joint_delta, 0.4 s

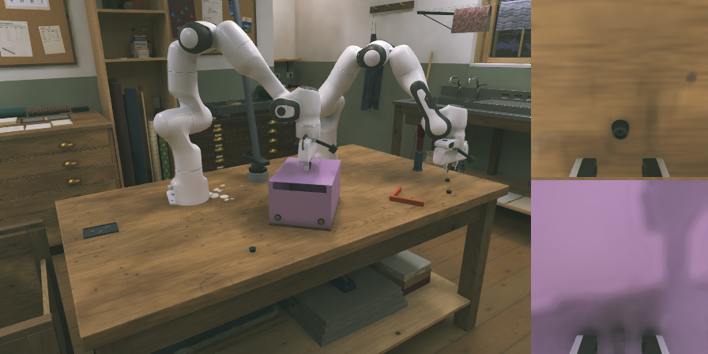R joints 20 5 24 138 -4 38 3, 422 -20 180, 0 0 -100, 68 -73 0, 36. L joints -21 32 -14 121 15 29 -47, 523 700 60, 0 0 -100, -1 -100 0, 36. Camera 1519 -845 592, -82 48 -32, 51 86 -3

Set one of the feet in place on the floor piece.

R498471503493520534485500 L501500500501500497501500
